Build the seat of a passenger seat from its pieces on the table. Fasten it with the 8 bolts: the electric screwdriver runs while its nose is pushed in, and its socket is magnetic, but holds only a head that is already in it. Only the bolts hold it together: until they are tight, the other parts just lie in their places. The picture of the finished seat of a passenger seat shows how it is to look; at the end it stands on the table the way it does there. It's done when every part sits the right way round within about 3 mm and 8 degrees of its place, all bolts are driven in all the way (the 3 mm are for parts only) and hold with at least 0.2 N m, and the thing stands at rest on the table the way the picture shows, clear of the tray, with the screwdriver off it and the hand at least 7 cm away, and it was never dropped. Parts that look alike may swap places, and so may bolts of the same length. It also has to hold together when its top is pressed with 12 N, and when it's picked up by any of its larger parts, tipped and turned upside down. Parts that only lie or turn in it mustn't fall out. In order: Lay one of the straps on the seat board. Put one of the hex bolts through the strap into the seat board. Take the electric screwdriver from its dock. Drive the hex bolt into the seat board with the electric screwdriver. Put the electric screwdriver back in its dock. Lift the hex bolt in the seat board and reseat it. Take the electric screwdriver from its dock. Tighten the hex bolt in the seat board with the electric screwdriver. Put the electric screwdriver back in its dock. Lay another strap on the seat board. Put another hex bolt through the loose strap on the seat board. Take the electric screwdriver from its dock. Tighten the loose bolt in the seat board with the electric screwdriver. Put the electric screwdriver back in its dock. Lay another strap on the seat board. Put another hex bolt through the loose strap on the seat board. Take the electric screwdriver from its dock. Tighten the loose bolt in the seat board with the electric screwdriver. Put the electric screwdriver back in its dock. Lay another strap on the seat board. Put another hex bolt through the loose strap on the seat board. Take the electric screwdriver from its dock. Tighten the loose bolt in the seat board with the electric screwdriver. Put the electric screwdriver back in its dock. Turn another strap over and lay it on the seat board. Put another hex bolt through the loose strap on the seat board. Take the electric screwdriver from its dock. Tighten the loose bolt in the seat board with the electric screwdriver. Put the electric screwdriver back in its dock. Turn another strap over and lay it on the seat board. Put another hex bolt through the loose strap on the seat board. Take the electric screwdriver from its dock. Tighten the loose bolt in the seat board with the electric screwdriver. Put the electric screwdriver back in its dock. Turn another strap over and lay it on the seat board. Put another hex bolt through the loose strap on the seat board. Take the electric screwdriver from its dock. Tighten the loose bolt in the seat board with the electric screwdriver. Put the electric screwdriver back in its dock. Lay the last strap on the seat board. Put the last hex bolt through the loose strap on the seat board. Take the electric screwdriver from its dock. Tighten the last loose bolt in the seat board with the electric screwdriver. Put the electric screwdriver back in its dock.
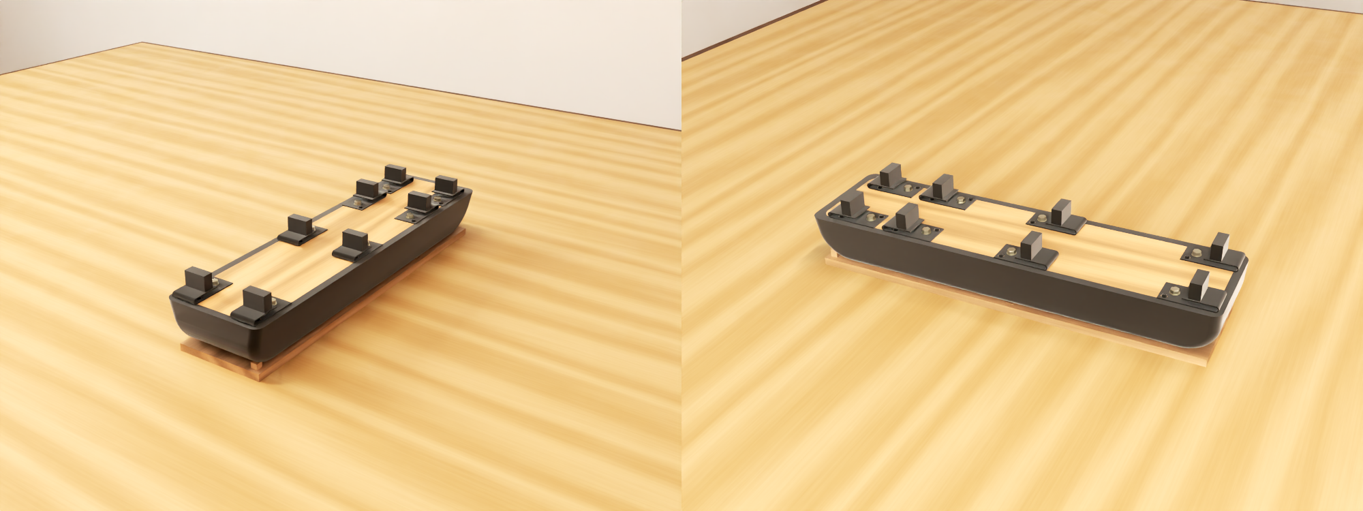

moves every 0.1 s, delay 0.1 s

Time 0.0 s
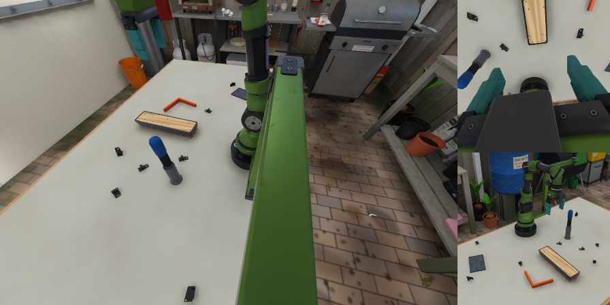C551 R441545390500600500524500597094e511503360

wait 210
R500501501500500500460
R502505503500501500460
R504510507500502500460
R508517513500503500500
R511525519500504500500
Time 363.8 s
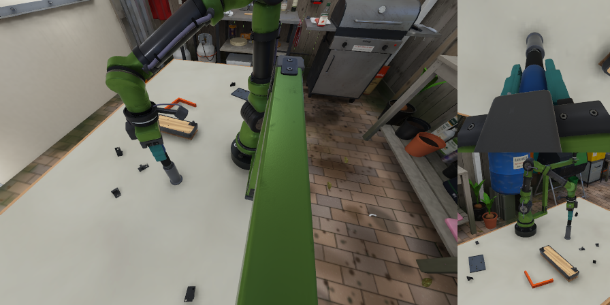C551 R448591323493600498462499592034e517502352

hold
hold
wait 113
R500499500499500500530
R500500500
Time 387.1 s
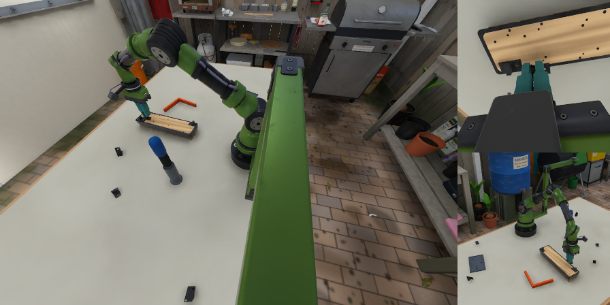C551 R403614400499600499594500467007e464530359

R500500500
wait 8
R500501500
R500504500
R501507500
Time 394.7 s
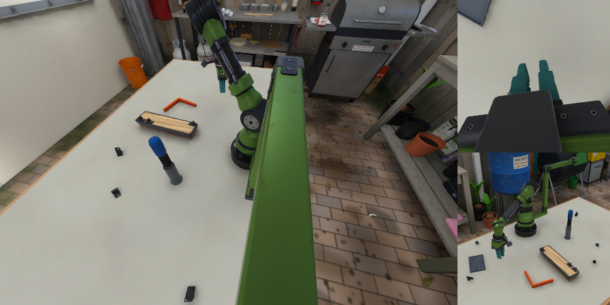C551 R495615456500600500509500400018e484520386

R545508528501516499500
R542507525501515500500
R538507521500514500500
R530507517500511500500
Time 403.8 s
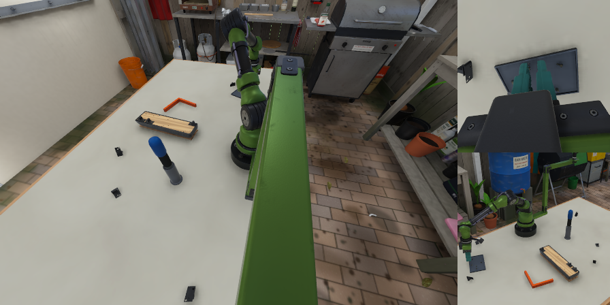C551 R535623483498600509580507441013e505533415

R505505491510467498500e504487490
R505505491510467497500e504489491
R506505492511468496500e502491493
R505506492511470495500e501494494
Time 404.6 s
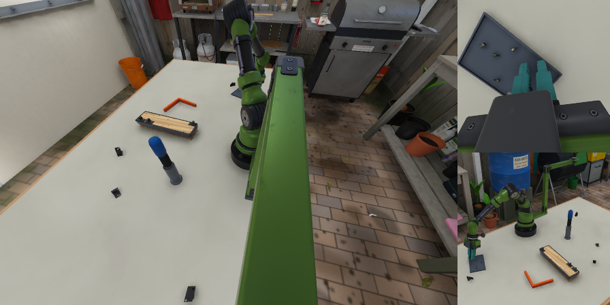C551 R538628476491594531597502524013e508525408

R501508499501497499500e496505504
R500505500500499499500
R499502500
hold
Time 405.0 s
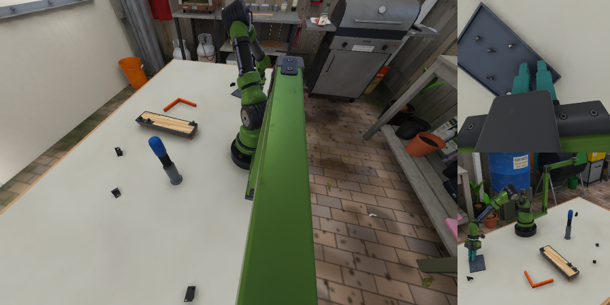C551 R538631475491594533596499529013e507527410

hold
hold
hold
hold
hold
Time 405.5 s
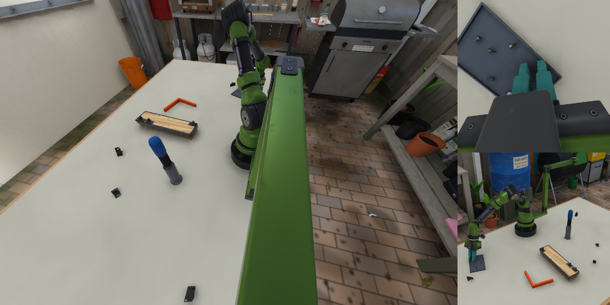C551 R538631475491594533596499529013e506527410

R500500500500500500496
hold
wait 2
R500500500500500500497
hold
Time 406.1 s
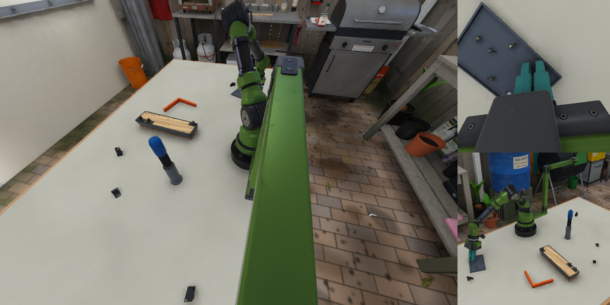C551 R538631475491594533596499529008e506527410

hold
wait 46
R500498500
R501493500
R501487499
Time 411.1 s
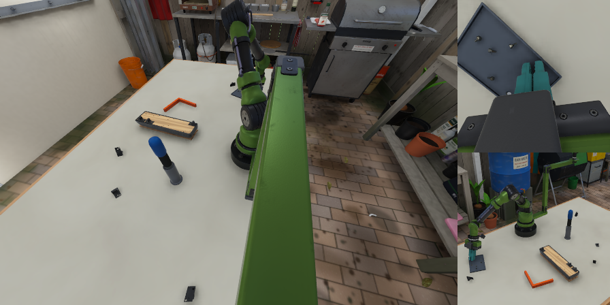C551 R538630475491594533596499529006e506527410

R501481500
R500475501
R500470501
R500471500
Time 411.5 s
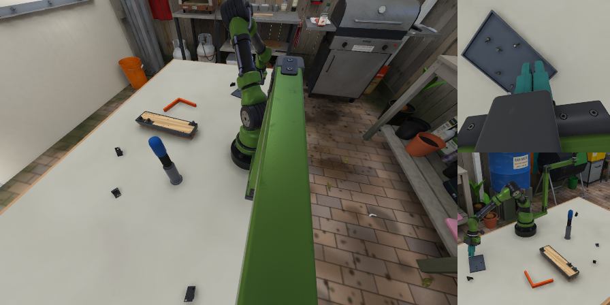C551 R538621475491594533596499529006e506523406

R500479499
R499488499
R499495500
hold
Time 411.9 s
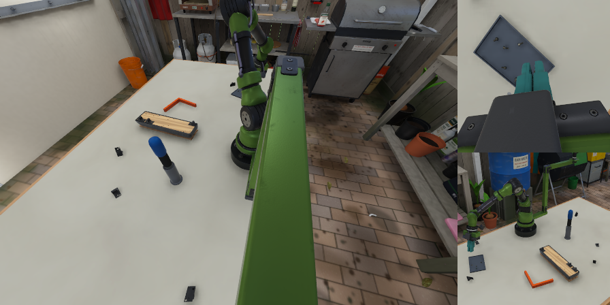C551 R538613475491594533596499529006e506519401

hold
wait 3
Re507497498
Re514493496
Re517492496
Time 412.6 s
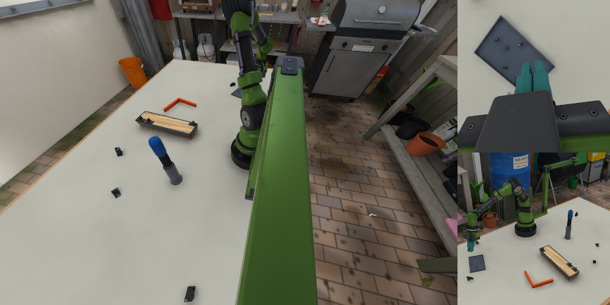C551 R538613475491594533596499529006e507519401

Re517493496
Re516494496
hold
hold
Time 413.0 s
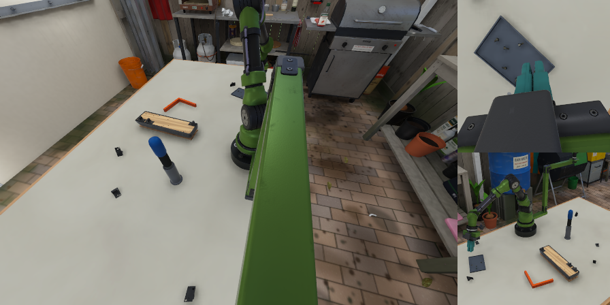C551 R538613475491594533596499529006e514516399

hold
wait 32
R497499498500501501500
R494498495499503501500
R487498489498506500500
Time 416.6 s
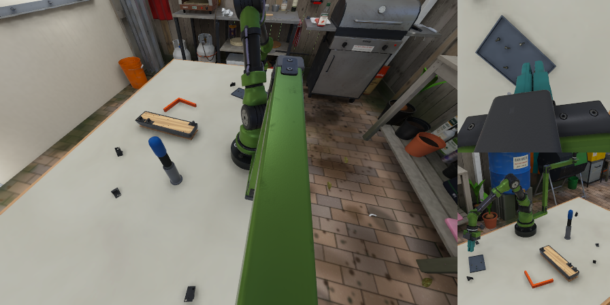C551 R537613474491594533596500528006e514515398

R480498483498510500500
R472497476497514501500e478492477
R466497470496516501500
R460497466496518500500
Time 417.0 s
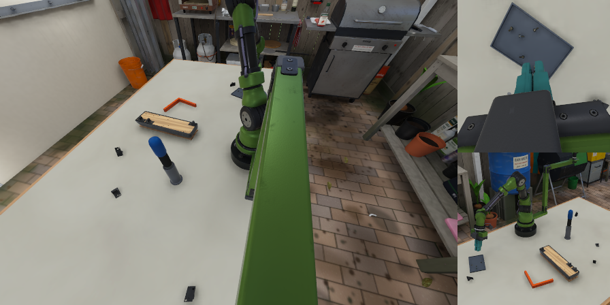C551 R525611464496595530600502508006e505511388

R458496465496519500500
R460495465497520500500
R462495464497520500500
R461497464497520500500e474502464
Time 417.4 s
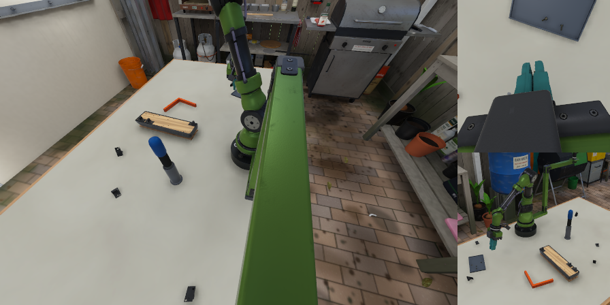C551 R510609451503596526598501482006e498509376

R460499465497521500500
R460501464498521500500
R461501463498520499500
R462501462499520499500
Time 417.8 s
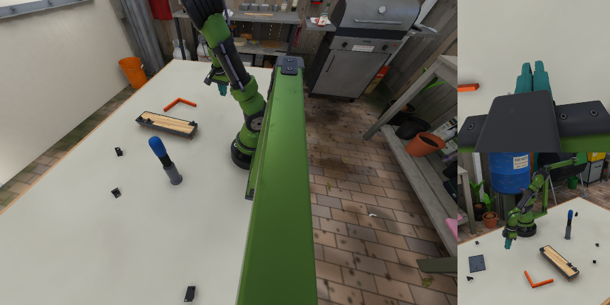C551 R493609435511597521588500453006e486511359

R462501462499520499500
R462503461499520499500
R461505461500520498500
R460506461501520498500
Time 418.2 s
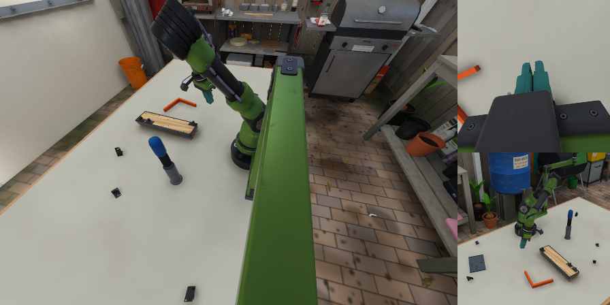C551 R476610419519597516570498429006e476519342

R460506462501520498500
R461506462501519498500
R463506462501518497500e489528475
R468507467501516498500
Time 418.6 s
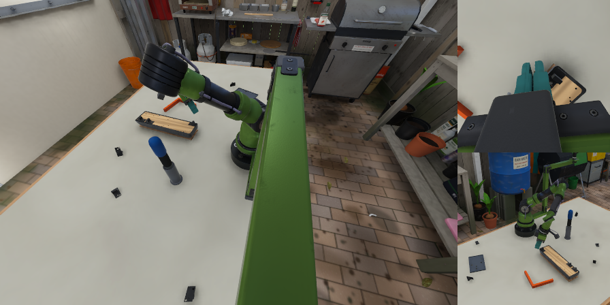C551 R459612402526596512546498411006e469531327

R474507473501514498500
R480507480500510499500
R485506486500507499500
R489504489500506499500
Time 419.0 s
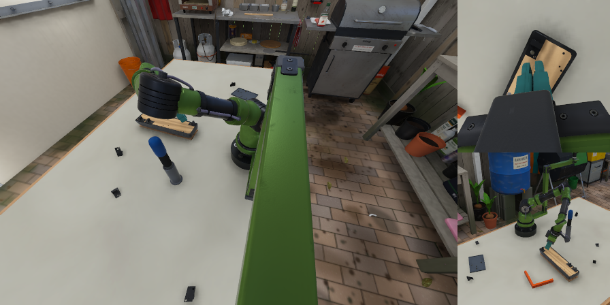C551 R448615391531595508528499404006e465541320

R491504490501505499500
R491504491501504500500
R491504492500504500500
R492505492500504499500
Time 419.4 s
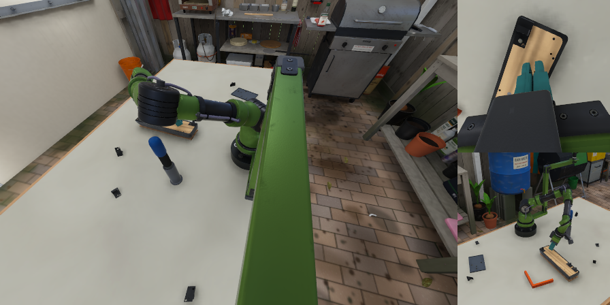C551 R443617387533594507521500402006e465544319

R494507493500503499500
R496508495
R499508498500501500505
R500505500
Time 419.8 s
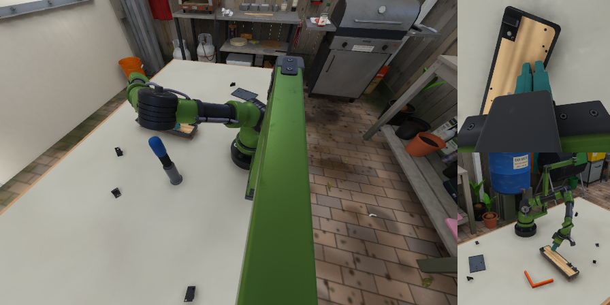C551 R442620384534594506518500402006e463547318

hold
hold
hold
hold
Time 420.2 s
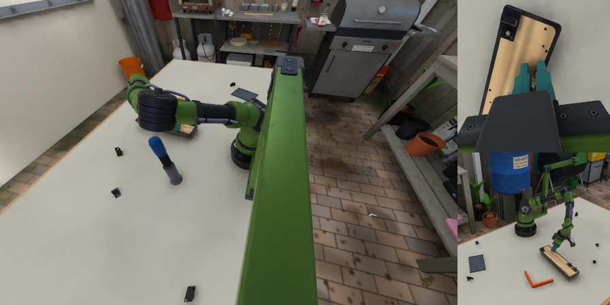C551 R442620385534594506518500402011e463547318

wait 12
R500500500501500498500
R499499500502500494500
R499498500502500488500
R499498500503500483500
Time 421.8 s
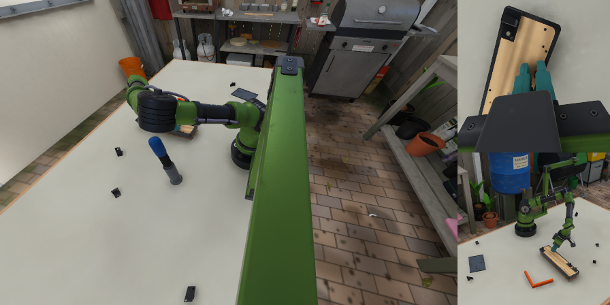C551 R442620384540591507518500402011e461549319

R498497500504500479500
R497497500505500476500
R497497500505500475500
R498498500504499475500
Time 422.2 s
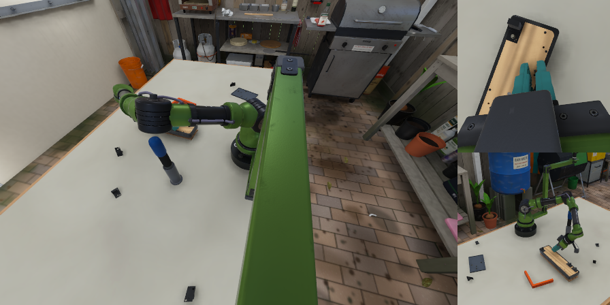C551 R440619384567573513518500402011e455557327

R499499500504499475500
R499499500505500477500
R499499500504500481500
R499500500503500486500
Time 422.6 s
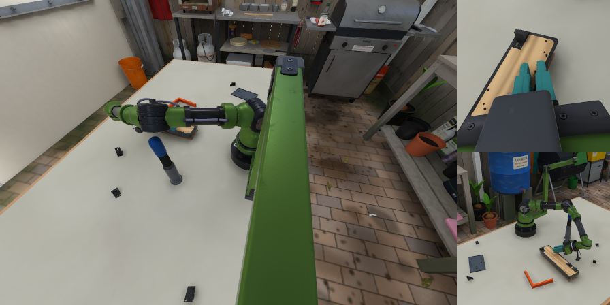C551 R440618384587547517519500402011e450564334

R500501500502500492500
hold
R501500500500501499500
hold
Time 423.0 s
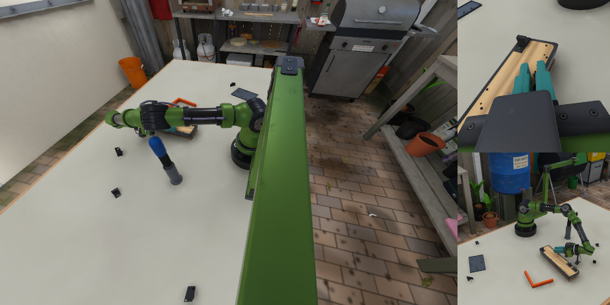C551 R439619384592535518519500402011e449568339

R500500500500500500500
hold
hold
hold
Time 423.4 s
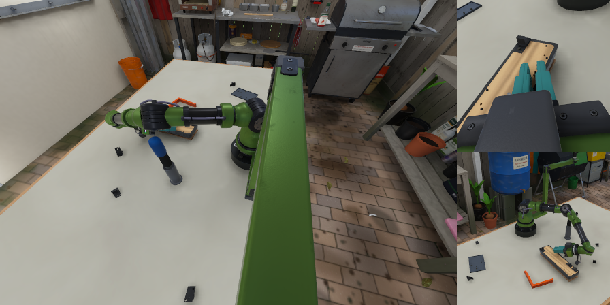C551 R439619384592534517518500402011e449568339

hold
hold
hold
hold
R501500500
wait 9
R500500500500500500497
hold
hold
hold
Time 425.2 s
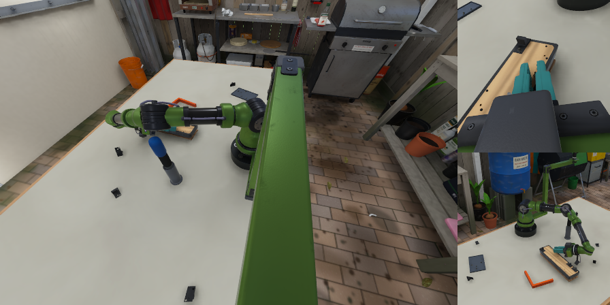C551 R440619384592534517518500402011e449568339

hold
hold
hold
hold
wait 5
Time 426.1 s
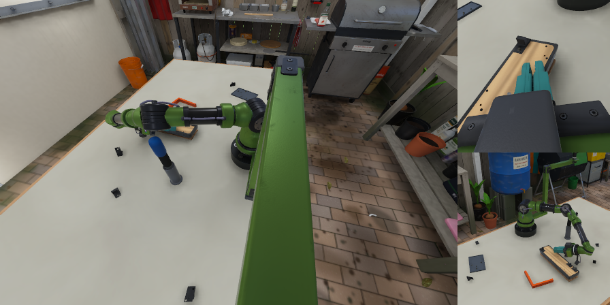C551 R440619384592534517518500402007e449568339

hold
R500500500500500500497
hold
hold
hold
hold
hold
hold
R500500500500500500504
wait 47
R500500500500500500490
R499496500
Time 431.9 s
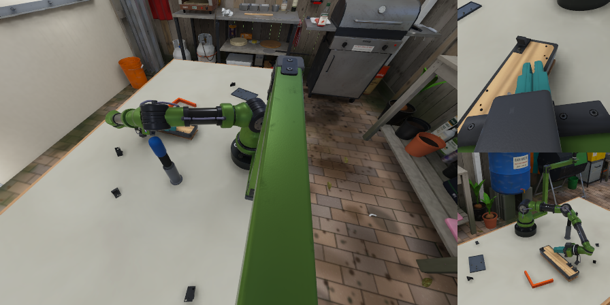C551 R440619384592534517518500402005e449568339

R498492501500500501500
R492488504501501504500
R485484508502501508500
R477483512502502513500
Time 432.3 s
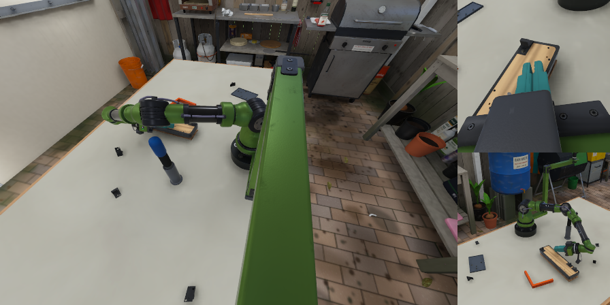C551 R437615386591538517518502402005e449566340

R472485515503503518500e500485521
R472489516504505524500e503477519
R473494516504506530500
R475499513504508533500
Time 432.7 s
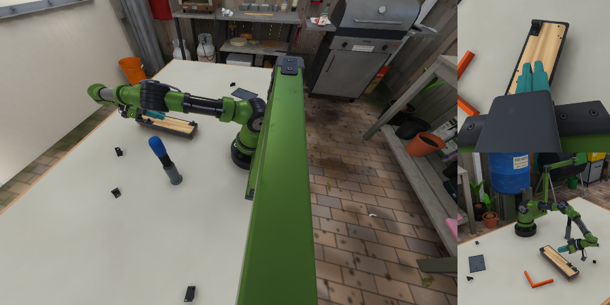C551 R426609392576563515510511401005e449559348

R478503511503510534500
R481507509502511534500
R483509509501511534500
R484509508500511532500
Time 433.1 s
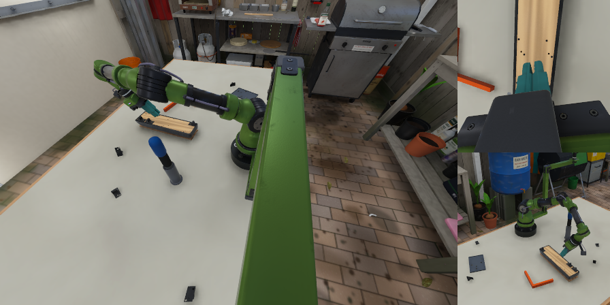C551 R416611397533594508485514402005e455545342

R486508507498510530500
R489507506498509524500
R491506504498507518500
R494506502499504511500
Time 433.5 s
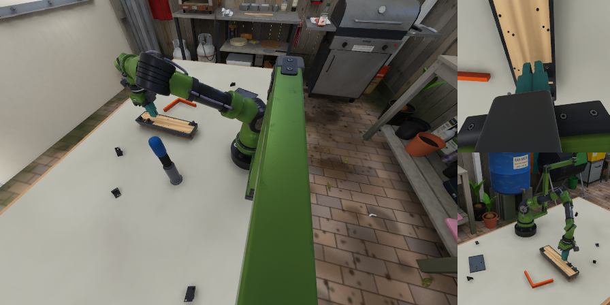C551 R411614400498600504468503405005e460538339

R498506501499502506500
R499504501
hold
hold
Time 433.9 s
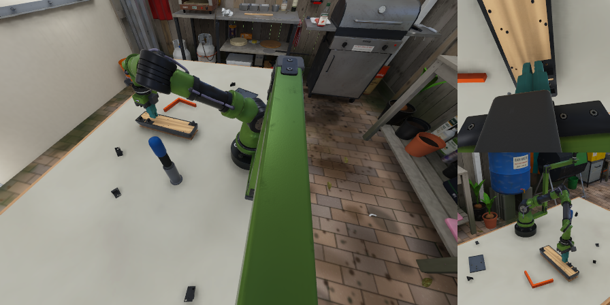C551 R411616400493600503466500406005e460538339

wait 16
R499502497
R498503494
R497505492
R496507492
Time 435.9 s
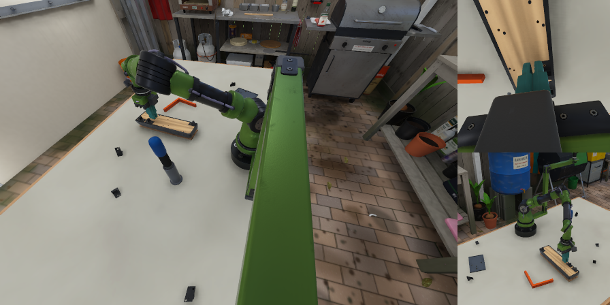C551 R410617399493600503467500406005e460538338

R497507493
R498505496
R500504499
R500503500
